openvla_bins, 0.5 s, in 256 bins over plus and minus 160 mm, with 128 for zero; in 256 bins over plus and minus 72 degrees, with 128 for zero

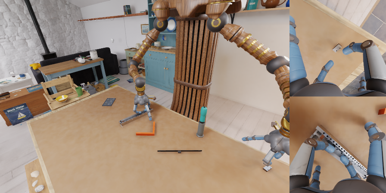R -17 135 1221, 7 87 49, -84 32 -44, 32, tips 0 -27 163, 116 0 177, 0 25 164, -116 0 177. L 639 321 707, 7 87 49, 90 -27 35, 48, tips 0 34 163, 145 0 158, 0 -34 163, -146 0 157. Base. Camera 737, -7 -87 -49

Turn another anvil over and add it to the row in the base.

126 131 130 128 128 128 23 128 128 128 128 128 128 128 128 128 128 128 128 128 128 128 128 128 128 63 128 128 128 128 128 128 128 128 128 128 128 128 128 128 128
